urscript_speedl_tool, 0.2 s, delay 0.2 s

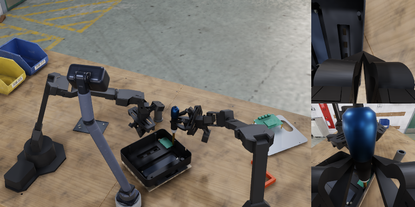R 58 1090 1236, -90 30 33, 34 -2 94, 29. L -82 1181 1244, -2 100 1, -59 -1 81, 0. Camera 1282, -1 63 78, 100 2 0

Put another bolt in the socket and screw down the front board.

speedl(in_tool([-0.001, 0.005, 0.004, -0.01, -0.02, 0.04]), a=5) # right
rq_move(161) # right
speedl(in_tool([0.000, 0.000, 0.000, 0.00, 0.00, 0.00]), a=5) # left
rq_move(255) # left
